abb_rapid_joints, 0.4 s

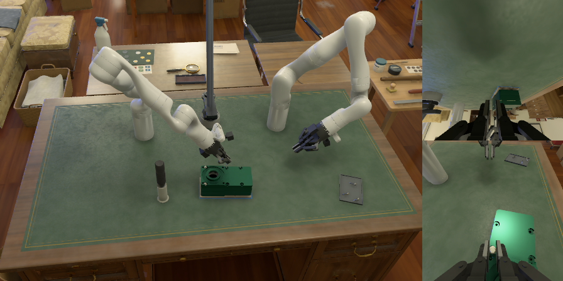R joints -12 44 -58 114 11 23 55, 388 16 149, -6 57 -82, 99 11 0, 11. L joints -52 35 -14 123 -35 58 -27, 342 343 133, 5 -73 -68, 100 6 1, 10. Camera 1457 -208 1349, -70 10 -71, 12 99 2
T_ROB_R: MoveAbsJ [-11.9,43.6,-58.0,113.8,11.4,22.8,54.6], vmax, fine, tool0;
T_ROB_R: g_MoveTo 10.5;
T_ROB_L: MoveAbsJ [-52.0,35.3,-14.1,122.7,-35.0,58.0,-26.7], vmax, fine, tool0;
T_ROB_L: g_MoveTo 10.0;

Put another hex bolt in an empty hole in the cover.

T_ROB_R: MoveAbsJ [-11.4,44.2,-57.1,114.3,12.0,21.7,54.8], vmax, fine, tool0;
T_ROB_R: g_MoveTo 0.0;
T_ROB_L: MoveAbsJ [-47.0,31.4,-9.4,117.1,-20.0,58.2,-28.6], vmax, fine, tool0;
